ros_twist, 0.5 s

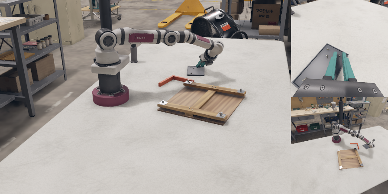R 333 511 778, -44 63 -64, 82 57 0, 17. Camera 624 -1317 1419, -30 86 -41, 95 31 -4

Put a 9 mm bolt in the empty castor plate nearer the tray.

twist: {linear: {x: 0.000, y: 0.000, z: -0.001}, angular: {x: 0.00, y: 0.00, z: 0.00}}
gripper: {position: 0.012}
